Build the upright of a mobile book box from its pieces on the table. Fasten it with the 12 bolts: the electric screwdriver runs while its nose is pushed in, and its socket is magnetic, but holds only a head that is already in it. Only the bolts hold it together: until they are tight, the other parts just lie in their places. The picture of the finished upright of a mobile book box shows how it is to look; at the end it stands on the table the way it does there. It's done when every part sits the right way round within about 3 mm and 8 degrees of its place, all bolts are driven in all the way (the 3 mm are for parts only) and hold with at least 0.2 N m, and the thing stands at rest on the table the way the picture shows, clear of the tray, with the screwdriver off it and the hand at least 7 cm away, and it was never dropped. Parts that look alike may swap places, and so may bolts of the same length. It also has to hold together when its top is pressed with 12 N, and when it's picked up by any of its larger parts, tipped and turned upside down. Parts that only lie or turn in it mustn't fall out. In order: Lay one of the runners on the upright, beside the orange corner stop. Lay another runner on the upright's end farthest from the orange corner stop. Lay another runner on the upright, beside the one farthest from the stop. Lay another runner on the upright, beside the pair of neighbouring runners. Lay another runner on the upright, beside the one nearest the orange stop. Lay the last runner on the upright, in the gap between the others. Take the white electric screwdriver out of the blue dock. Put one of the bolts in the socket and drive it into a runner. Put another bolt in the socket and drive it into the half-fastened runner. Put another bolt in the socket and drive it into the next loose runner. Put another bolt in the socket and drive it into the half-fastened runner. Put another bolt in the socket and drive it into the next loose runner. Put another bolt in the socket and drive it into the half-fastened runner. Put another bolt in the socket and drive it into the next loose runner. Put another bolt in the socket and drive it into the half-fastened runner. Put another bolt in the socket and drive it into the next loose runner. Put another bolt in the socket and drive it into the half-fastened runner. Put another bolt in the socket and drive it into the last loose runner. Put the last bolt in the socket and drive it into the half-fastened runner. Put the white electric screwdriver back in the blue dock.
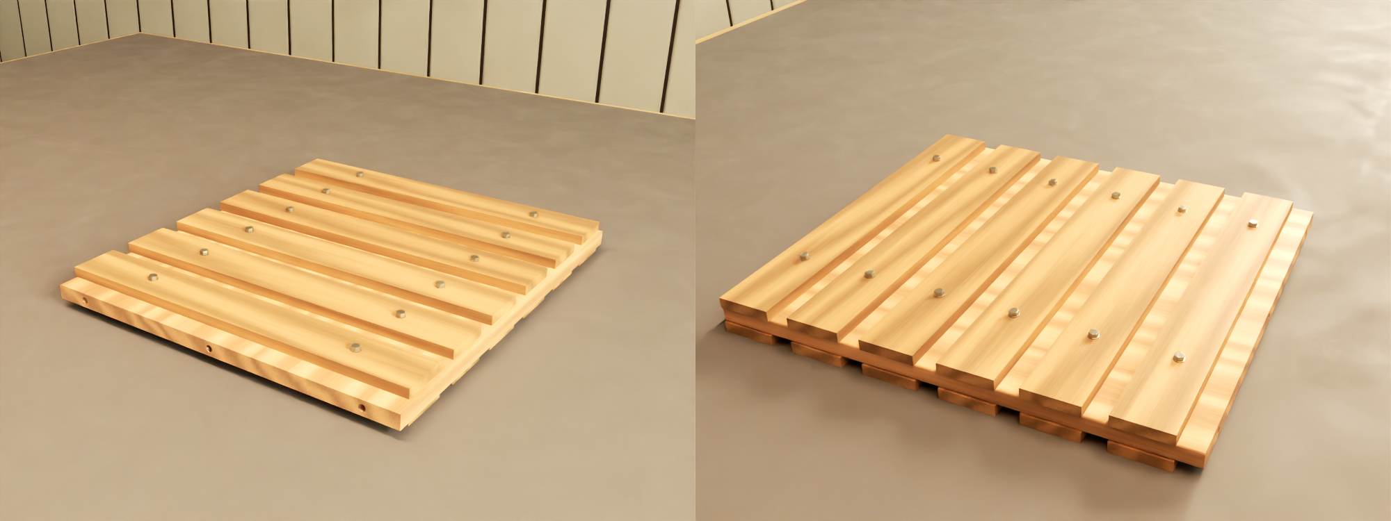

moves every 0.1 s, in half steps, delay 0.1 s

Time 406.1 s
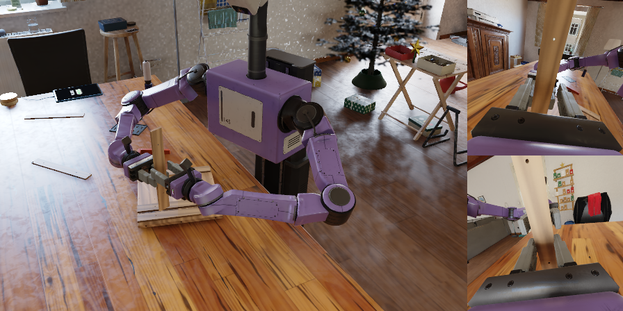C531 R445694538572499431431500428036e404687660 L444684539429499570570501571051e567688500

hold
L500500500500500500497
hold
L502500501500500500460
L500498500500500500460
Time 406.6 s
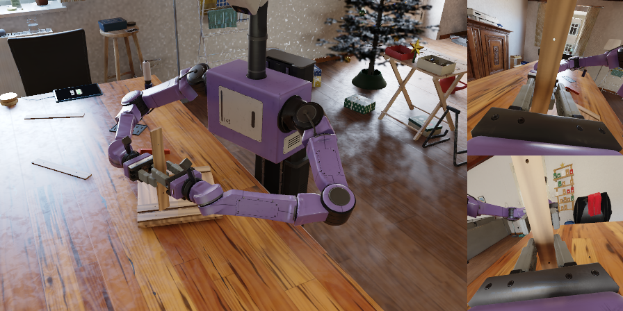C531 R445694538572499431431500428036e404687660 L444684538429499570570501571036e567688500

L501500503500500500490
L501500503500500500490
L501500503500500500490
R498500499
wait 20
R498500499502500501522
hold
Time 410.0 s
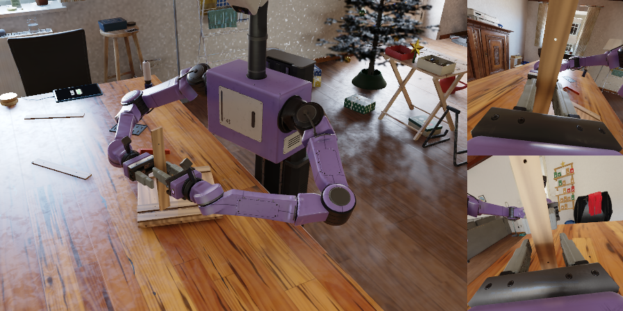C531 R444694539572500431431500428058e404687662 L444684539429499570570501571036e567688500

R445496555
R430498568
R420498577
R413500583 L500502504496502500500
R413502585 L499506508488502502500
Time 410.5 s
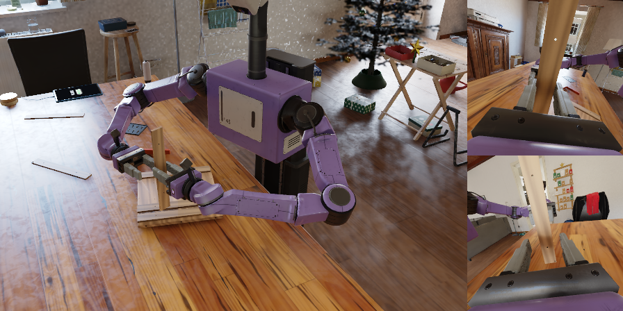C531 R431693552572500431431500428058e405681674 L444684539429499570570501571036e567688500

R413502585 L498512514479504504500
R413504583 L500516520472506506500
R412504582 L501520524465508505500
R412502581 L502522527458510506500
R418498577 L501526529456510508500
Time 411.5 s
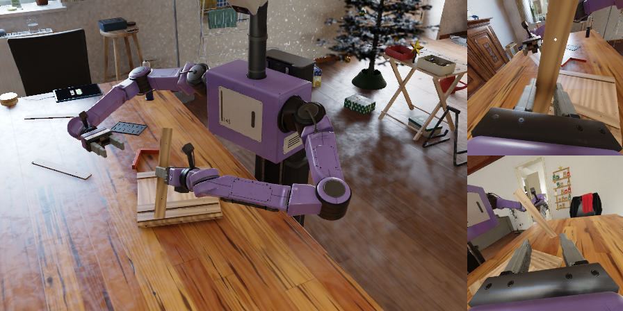C531 R399693583572500431431500428058e408672687 L444693549436532570576541551036e562679496

L502526531455516505500
L504526532456516506500
L507528531456518506500
L507528529457520504500
L507528529458522502500
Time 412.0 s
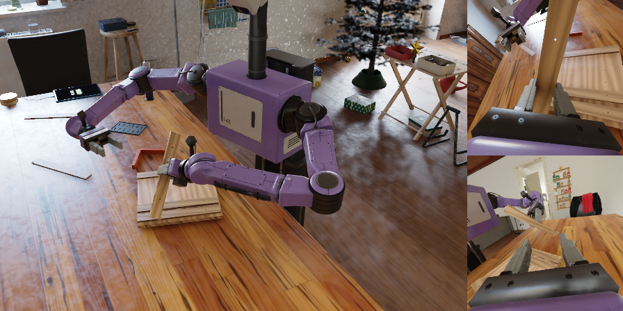C531 R398693584572500431431500428058e407672687 L445699556442551563578558524036e556672495

L506528528460524503500
L506528528461526501500
L506526528461528501500
L506526528461528501500
L506526528461528501500
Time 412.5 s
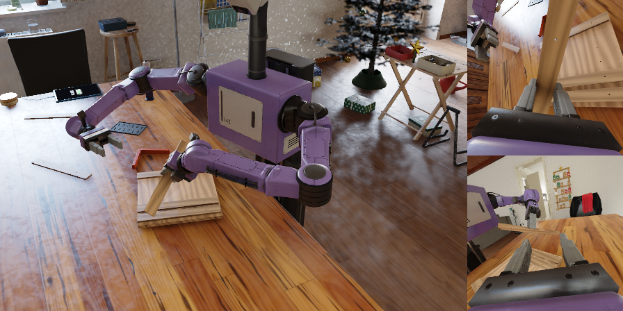C531 R398693584572500431431500428058e407672687 L446705562453569555578562490036e546666495

L506526526461528499500
L504526526464530498500
L504526528464532498500
L503524529465532496500
L504522532465532496500
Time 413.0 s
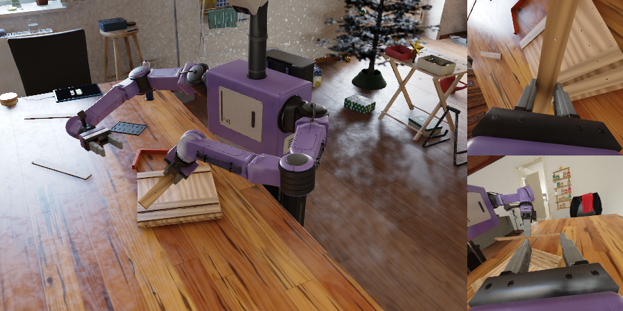C531 R398693584572500431431500428058e407672687 L447711568464583543572554456036e534659498

L504522532468534493500
L505522530470536494500
L506522526472536490500
L506520526472536490500
L504520526472536488500
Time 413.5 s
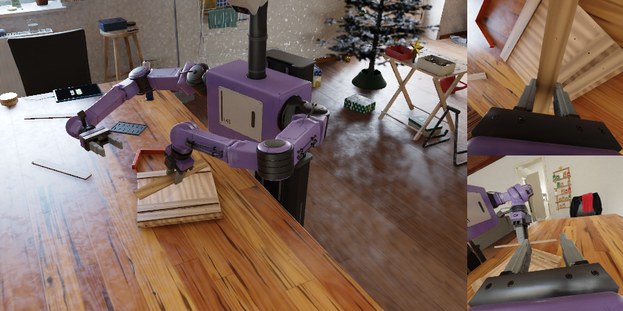C531 R398693584572500431431500428058e407672687 L448716575478593530558537428036e521651505

L504520526474538489500
L506522526474538489500
L506522526474538489500
L507524525475538487500
L504530521477534488500
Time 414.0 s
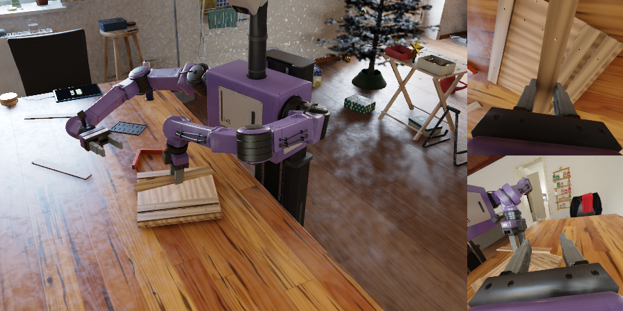C531 R398693584572500431431500428058e407672687 L449721582494599513534514407036e508645515

L504538517480530492500
L503548514483522493500
L504554510489516495500
L503554508493510497500
L501552503496506498500
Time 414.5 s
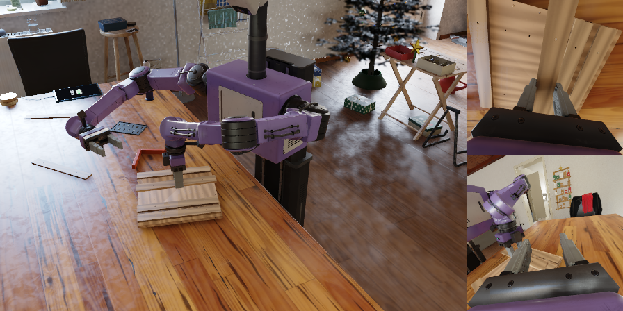C531 R398693584572500431431500428058e407672687 L450732585501600501518501402036e501647524

L501546503
L502538501
L500522500
hold
hold
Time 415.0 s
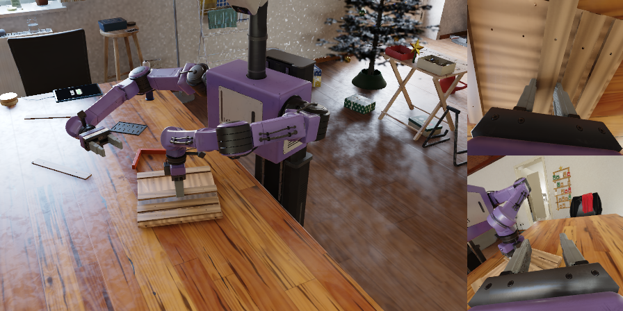C531 R398693584572500431431500428058e407672687 L450739585502600500517500401036e499651525

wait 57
L499504502
L497508501500502500500
L496512500
L494512498
L496510498
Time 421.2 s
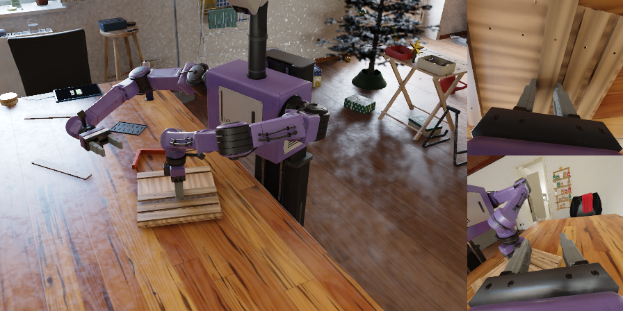C531 R398693584572500431431500428058e407672687 L449741585502600501516500401036e498652526

L499508497
L500506500
L502506501
L502508501
L502510501
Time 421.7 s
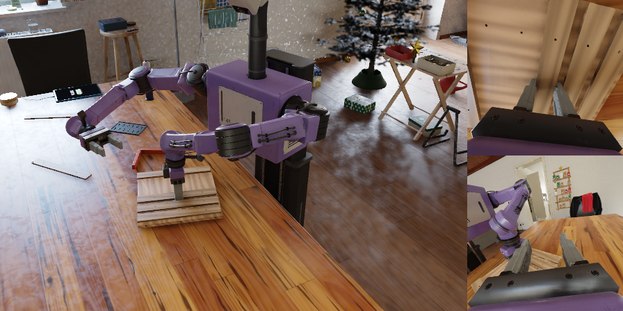C531 R398693584572500431431500428058e407672687 L449742585501600501517500401036e498653526

L500500500500500500500
hold
hold
hold
hold
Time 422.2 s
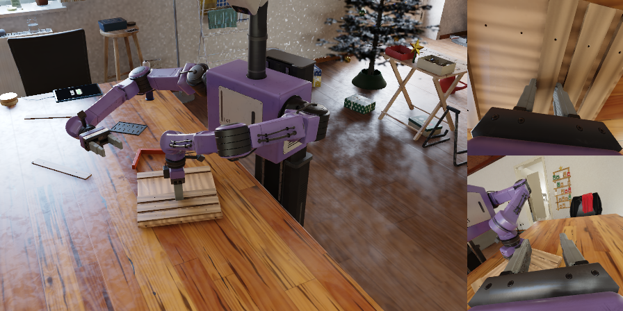C531 R398693584572500431431500428058e407672687 L449742585501600500517500401036e498653526

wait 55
L500500500500500500514
L500500500500500500506
hold
L501500498
hold
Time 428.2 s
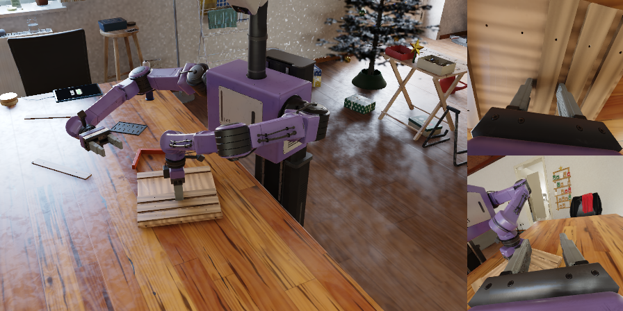C531 R398693584572500431431500428058e407672687 L449742585501600500517500401049e498653526

hold
hold
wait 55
L500498500
R499498502505500504500 L500488500
R499496502511500511500 L499472502
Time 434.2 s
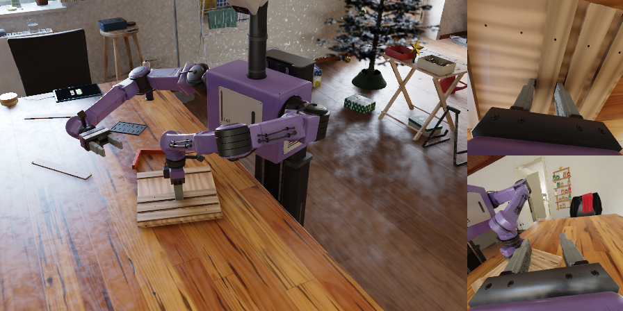C531 R398693584572500431431500428058e407672687 L449742585502600500517500401042e498652526

R497492503521500522500 L500448500
R496490505530500532500 L504428502
R492490510540500540500 L503416503
R490492513545500547500 L504416506
R488490512548500550500 L501428503
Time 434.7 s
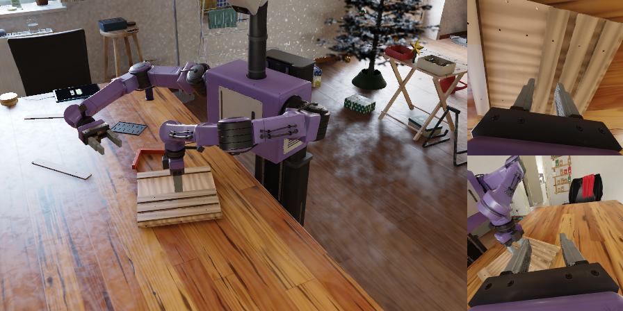C531 R397692585570528434431501428058e408666689 L449729585501600500517500401042e501644525

R486488514551500554500 L503446499
R485486515551500554500 L501470498
R482486516551500554500
R481484520551500554500
R480482522551500554500
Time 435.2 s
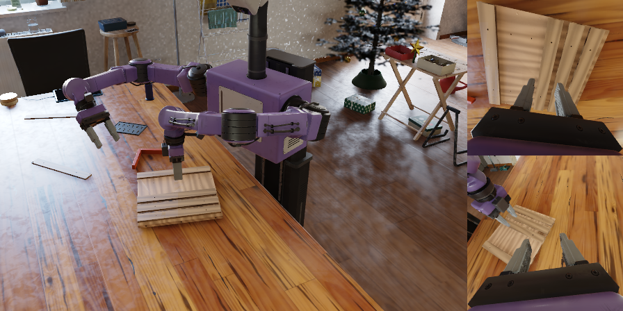C531 R394689589549574454431501428058e406662686 L450720586501600500517500401042e502640525

R480480522552500552500
R479478519552500552500 L503500499
R480478516547500548500
R483478515542500544500e483474452
R488482512534500534500 L500498500
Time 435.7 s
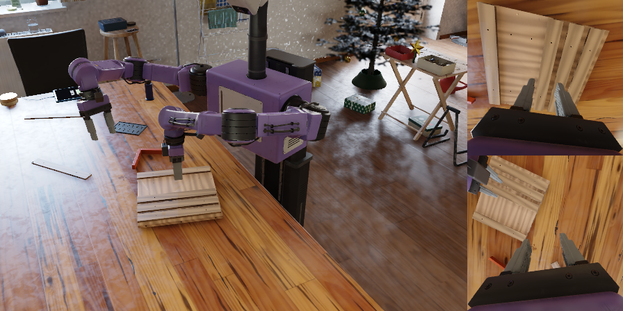C531 R389685593515598487430501429058e402656676 L450720585502600500517500401042e502640524

R494488510525500523500
R498494506514498512500
hold
L500500500
hold
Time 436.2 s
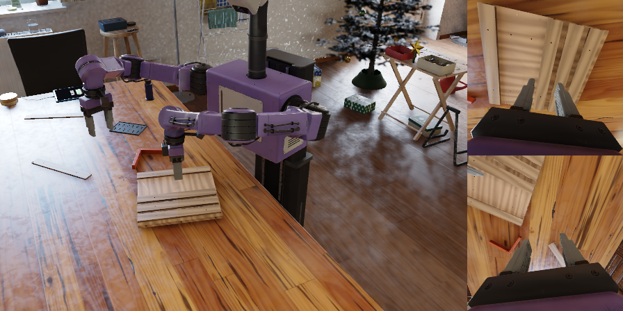C531 R387682595501600501430501429058e401654673 L450720586502600500517500401042e502640524

hold
R500500500
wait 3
R501500498 B497500503
R502500490 L502500494500498500500 B490500512
R507500477500496500500 L508500486500496500500 B480500523
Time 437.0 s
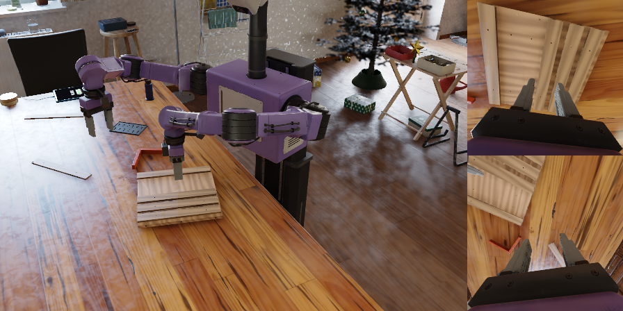C531 R389683593502600501431502427058e401654672 L452720585502600500519500402042e504640525

R516498461499492502500 L517498479499492502500 B470499535
R523496449499488502500 L522496472499490502500 B461498546
R526496444499488502500 L526498470500488500500 B453498555
R524496447500488500500 L525498471500488500500 B446497561
R523498455500490500500 L523500477498490499500 B440496568
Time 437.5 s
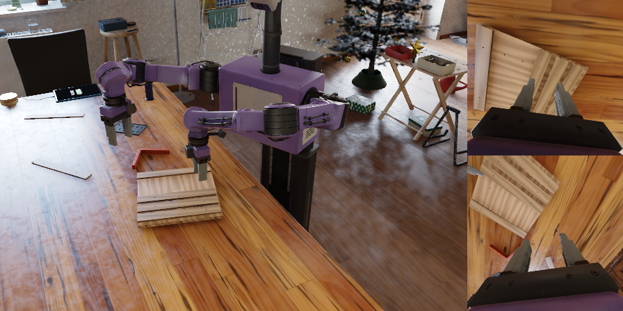C531 R413683577501600501450502413058e408653657 L476720584501600501541500409042e540640535

R526498463499490502500 L520498482498492499500 B436495574
R525498471 L521498487498492499500 B432495577
R520498478497494501500 L517498490500494500500 B429495579
R512498486498496499500 L511500494500496500500 B428494580
R509498493 L507500499500498500500 B429494581
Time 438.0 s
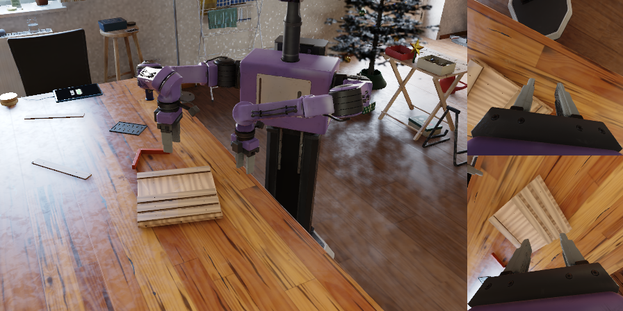C531 R463682571500600501486501401058e427652644 L519720600501600501572500430042e590639570

L503500499 B431495577
R495502502 L496500500 B434495572
R484502506500502500500 L488500502500502500500 B438496569
R478502510500504500500 L483500504500504500500 B443496563
R470500514500506500500 L479500504500506500500 B450497555
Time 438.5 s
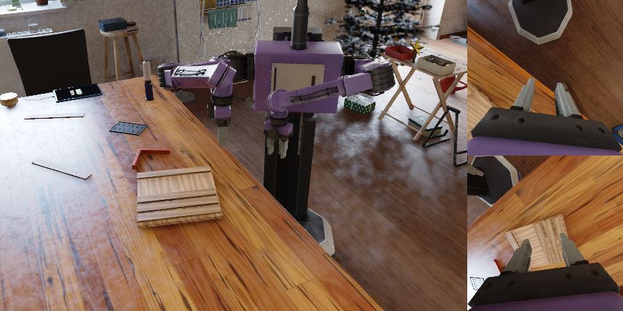C531 R494682582500600501508501400058e445652644 L542720623500600501586500449042e621639615

R465502516500506500500 L474500504501508498500 B458497546
R456502516500508500500 L471502503501508498500 B467498536
R452504517502510501500e474510532 L467502501500510500500 B476499525
R444502520503512499500 L464502504500512500500 B486499514
R445502523503512499500 L462500504500512500500
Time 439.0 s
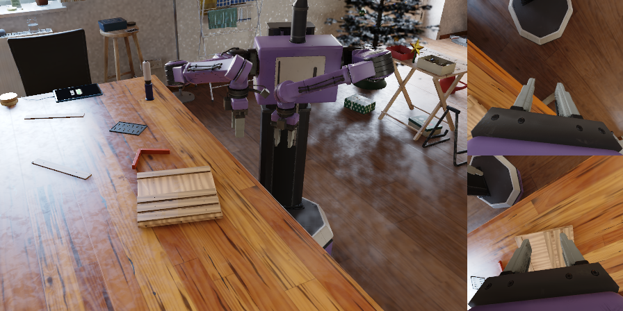C531 R500682595499600501514501401058e447653653 L545720638501600501588500453042e625640639

R450500522500512500500 L465500505500510500500 B500499498
R457502519500510500500 L470502505500510500500 B501499492
R464500520500508500500 L475500507500508500500 B500499486
R467498521500508500500 L477498508500508500500 B500499480
R467498521500508500500 L479498509500508500500 B500499473
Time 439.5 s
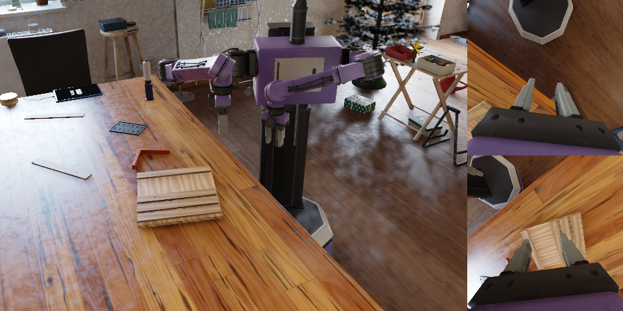C531 R484682603500600501501501400058e439654666 L534720641501600501582500442042e616641637

R467500521500508500500 L479500509500508500500 B500499466
R469502522502508501500 L480502507500508500500 B500499460
R471500523502506501500 L479500509500506500500 B500499454
R473498523500506500500 L481500509499506502500 B500499449
R477498523500506500500 L483500510499506502500 B500499445
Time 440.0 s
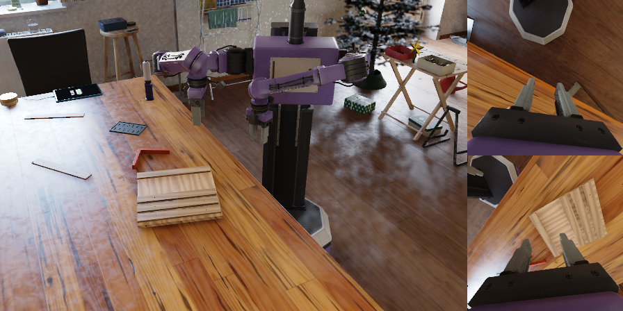C531 R462683620500600501482501402058e430655692 L519720648501600501569500428042e598641631

R480500522500506500500 L485500511500506500500 B500499440
R483500521500506500500 L487500510500506500500 B500499435
R483500521500506500500 L487500510500506500500 B499499431
R484500522500506500500 L489500511 B499499427
R489498521 L491498511500504500500 B499499423
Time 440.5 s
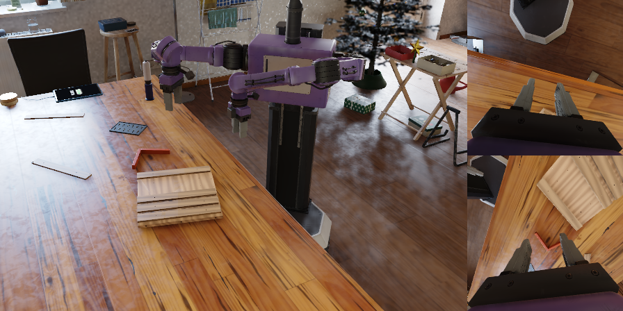C531 R438683652501600501455501411058e426655730 L500720663502600501546500411042e573642627

R489498521500504500500 L491498511500504500500 B500499420
R492500518500504500500 L492500510500504500500 B500499419
R494500515 L494500508500504500500 B499499417
R497500512 L497500507 B499499415
R499498513500502500500 L499498508 B499499412
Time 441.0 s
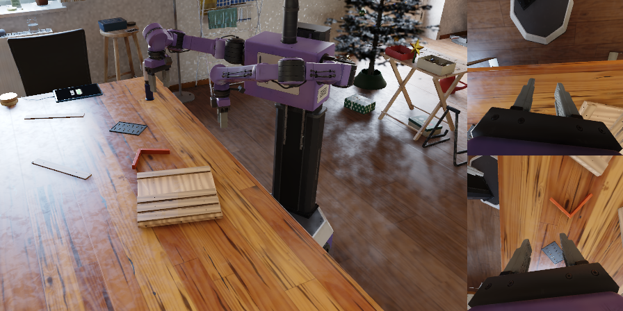C531 R421682701501600501426501432058e437656774 L483720689502600500511500401042e543642630

R499500513500504500500 L499498508500502500500 B499499411
R500500511 L498500506 B499499411
B499499411
B499499412
B499498413
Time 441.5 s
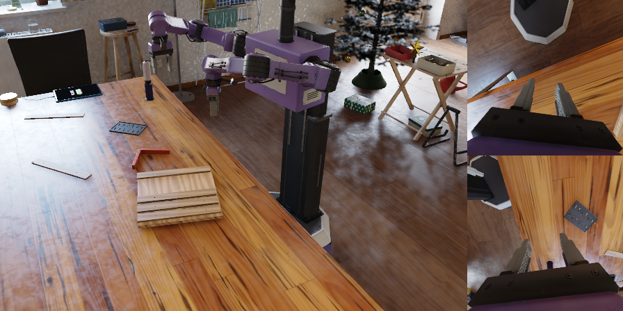C531 R422683745501600500409501458058e461656812 L477720714502600499481500402042e514642642

R501500498 B499498414
R500500496 L501500498 B498498416
R499500493502498501500 L500500496 B498498418
R498498490 L500498494 B499498420
R496498490500498500500 L499498491502498501500 B499498423
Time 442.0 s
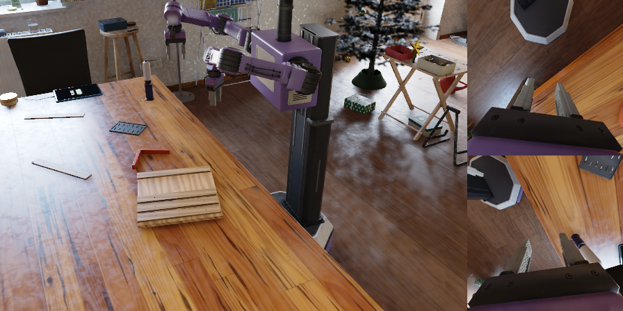C531 R437682788501600500401501489058e492656838 L479720742501600499450500413042e492642660

R493500486500496500500 L498500490502496501500 B499498427
R492500484 L498500490500496500500 B499498430
R492500484500496500500 L498500488500496500500 B499498434
R490500483500496500500 L496500488500496500500 B499498439
R486500481500496500500 L495500485500496500500 B499498444
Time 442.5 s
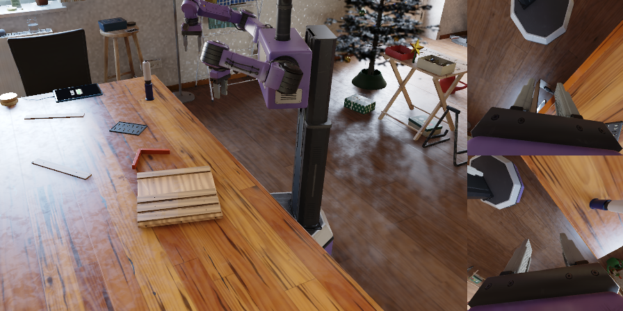C531 R454683814501600500401501511058e521655851 L486720759501600499433500426042e479642677

R483498478500494500500 L494500484500494500500 B499498449
R481498477500494500500 L492500484500494500500 B500498454
R481498477500494500500 L492500484500494500500 B500498459
R479500478500494500500 L491500485500494500500 B500498466
R478500476500494500500 L490500483500494500500 B499498472
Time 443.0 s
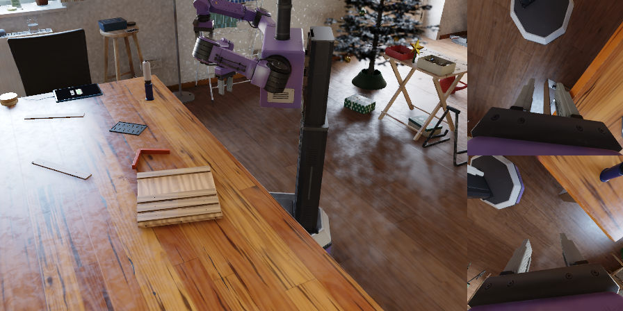C531 R464683825501600500402502521058e537654855 L490720767501600499426500433042e472642688

R478500476500494500500 L490498483500494500500 B500498478
R478500476500494500500 L491498481500494500500 B500498483
R477500477500494500500 L490500483500494500500 B500498490
R475500477500492500500 L488500482500492500500
R474498474500492500500e466502492 L488500482500492500500 B506498503
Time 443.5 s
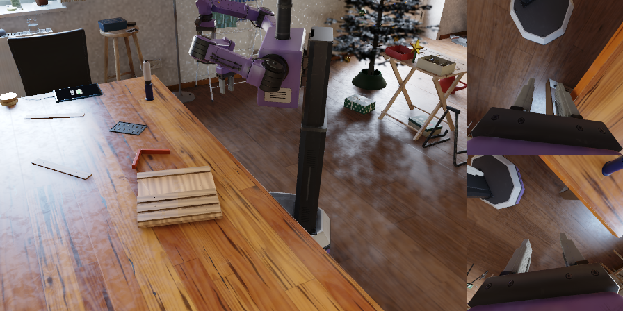C531 R465683824502600500402502521058e538653855 L490720767501600499426500433042e469641689

R473498471500492500500 L489500480500492500500 B516498511
R465502470500492500500 L483502478500492500500 B528498526
R451508462500488500500 L477506471498488499500 B539500542
R444504448500486500500 L472502462501486498500 B549501554
R448500442500486500500 L474500459501486498500 B557502559
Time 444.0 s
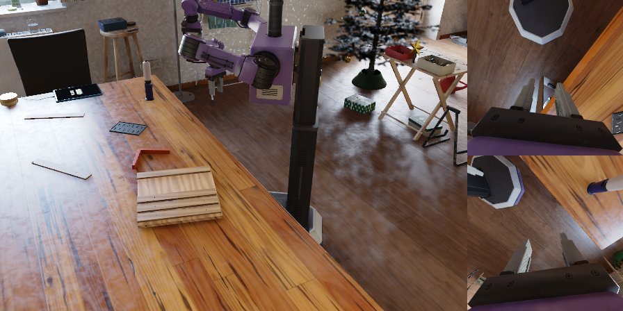C531 R432683812502600500400502506058e506653852 L466720758501600499437500422042e454639682

R464498452502490501500 L483500467501490498500 B564504561
R478498469502492501500 L491500479500492500500 B568504563
R488500482 L496500488 B570505561
B570505559
R502500496 B567505557
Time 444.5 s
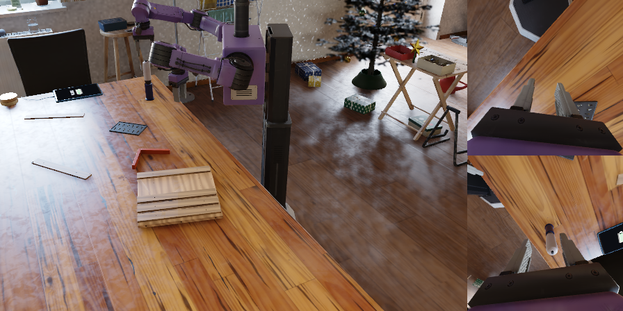C531 R383683785501600501401502484058e442652838 L428720741501600499456500410042e429639661

R506498502500502500500 L502500501500502500500 B562505551
R511498511500504500500 L506498507500504500500 B556505545
R515496521499506502500 L507498514500506500500 B548504537
R517498531499508502500 L508498518500508500500 B539504528
R520498541499508502500 L508498523499508502500 B528503518
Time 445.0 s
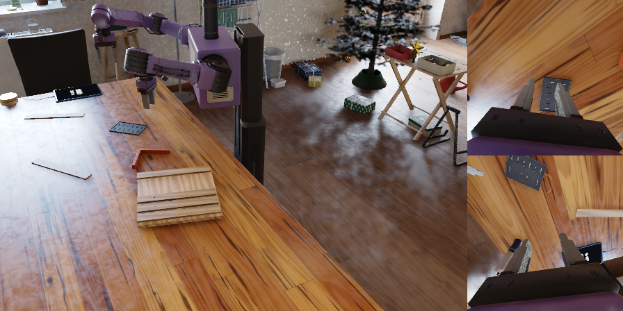C531 R348683763501600501404501471058e400653825 L398720725502600500467500405042e412639646

R522498546500510500500 L508498527499510502500 B516503508
R523496549500510500500 L508498532499510502500 B505502502
R521496539500508500500 L509498525500508500500 B500502508
R510496513500502500500 L505498509500502500500 B499502520
R493500475500496500500 L498500484500496500500 B499502534
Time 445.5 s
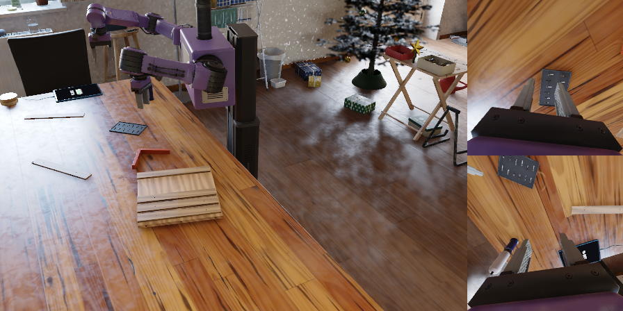C531 R348682767501600500404501473058e398653827 L397720727501600499465500406042e410640647

R481502447501490498500 L493502465500490500500 B500503545
R483502437501488498500 L498500458500488500500 B500503555
R489498439500488500500e467502454 L503498462500488500500 B500503563
R496498446499488502500 L507498468500490500500 B499503570
R500498454499490502500 L507500473500490500500 B500503575
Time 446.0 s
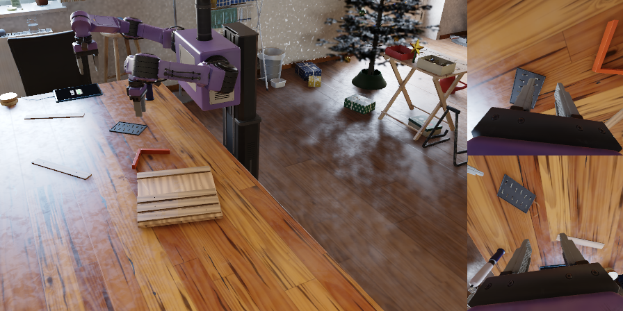C531 R340683726501600501415502447058e372653798 L398720702502600500493500400042e429639628

R499498461500492500500 L506498476500492500500 B500503579
R500500468500494500500 L504500480500494500500 B500503581
R503500477 L505500487 B499503581
L506500496500498500500 B499503579
R504498502 B499503576
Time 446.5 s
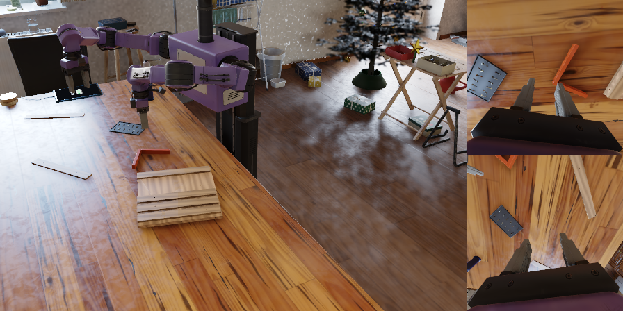C531 R347683674501600501439502421058e354652757 L410720673501600500529500404042e460639614

R499498508 L498500506500500500500 B499503571
R493500517500504500500 L492500508500504500500 B499503564
R489500526500506500500 L488500514500506500500 B499503556
R485500537500508500500 L486498518500508500500 B500503546
R480500544500508500500 L484500524500510500500 B500503535
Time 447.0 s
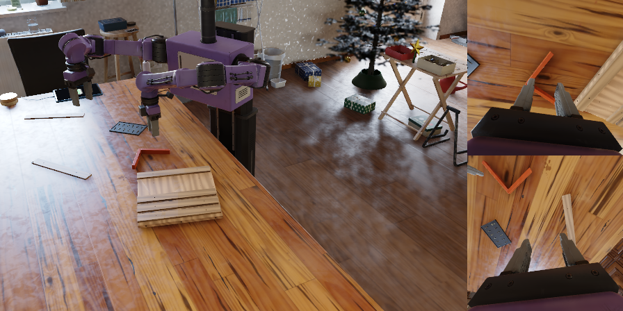C531 R356683653501600501453502411058e348653732 L419720662501600501544500410042e482639614

R476500548500510500500 L479500524500510500500 B500503523
R471500555500512500500 L475500529498512499500 B500503511
R472500558500512500500 L474498530498512499500
R475500550500512500500 L478498528500512500500
R483500536500508500500 L483500519
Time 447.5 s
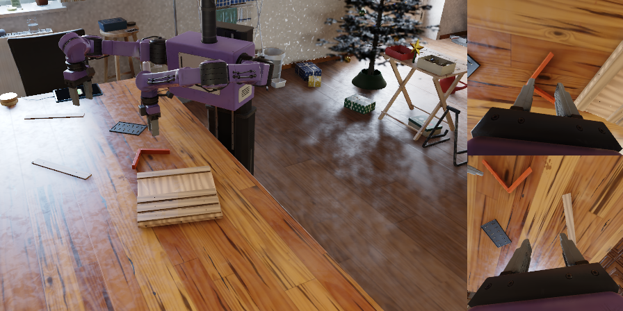C531 R353683660501600501449501414058e347653737 L416720666502600500540499408042e481640618

R490498520 L492500510
R497500507500502500500 L497500503499502502500
hold
R499500502
hold
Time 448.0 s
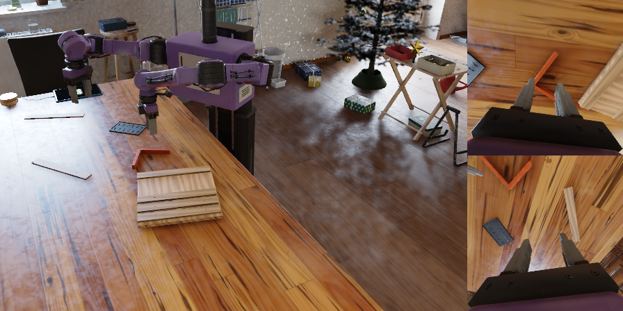C531 R352683661501600501448501415058e347653741 L415720667501600500539500408042e480640619

hold
hold
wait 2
B500500500
hold
hold
